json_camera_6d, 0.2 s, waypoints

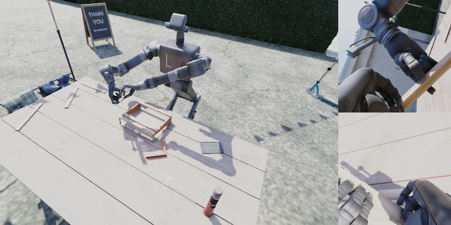R -326 -93 1236, 80 53 29, -54 84 -2, 28, tips 16 17 107, 17 76 108, 6 43 74, -10 40 66, -21 39 59. L -311 -101 1166, -59 81 3, 80 58 11, 3, tips 17 -38 123, 21 -57 125, 5 -55 124, -11 -52 121, -28 -55 110. Base. Camera 948, 5 -76 -65
{"right": {"position": [-0.326, -0.093, 1.236], "rotation": [0.255, 0.136, -0.957, -0.543, 0.840, -0.025], "gripper": 0.028, "thumb": [0.016, 0.017, 0.107], "index": [0.017, 0.076, 0.108], "middle": [0.006, 0.043, 0.074], "ring": [-0.010, 0.040, 0.066], "little": [-0.021, 0.039, 0.059]}, "left": {"position": [-0.311, -0.101, 1.166], "rotation": [-0.073, -0.088, 0.993, 0.804, 0.585, 0.111], "gripper": 0.003, "thumb": [0.017, -0.038, 0.123], "index": [0.021, -0.057, 0.125], "middle": [0.005, -0.055, 0.124], "ring": [-0.011, -0.052, 0.121], "little": [-0.028, -0.055, 0.110]}, "base": [0.000, 0.000, 0.000]}

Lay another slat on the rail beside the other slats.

{"right": {"position": [-0.326, -0.093, 1.236], "rotation": [0.254, 0.136, -0.957, -0.542, 0.840, -0.025], "gripper": 0.024, "thumb": [0.016, 0.021, 0.107], "index": [0.017, 0.072, 0.108], "middle": [0.006, 0.044, 0.074], "ring": [-0.010, 0.040, 0.066], "little": [-0.021, 0.039, 0.059]}, "left": {"position": [-0.311, -0.101, 1.166], "rotation": [-0.073, -0.089, 0.993, 0.804, 0.584, 0.111], "gripper": 0.000, "thumb": [0.016, -0.071, 0.105], "index": [0.019, -0.033, 0.113], "middle": [0.004, -0.045, 0.119], "ring": [-0.011, -0.050, 0.120], "little": [-0.028, -0.055, 0.110]}, "base": [0.000, 0.000, 0.000]}
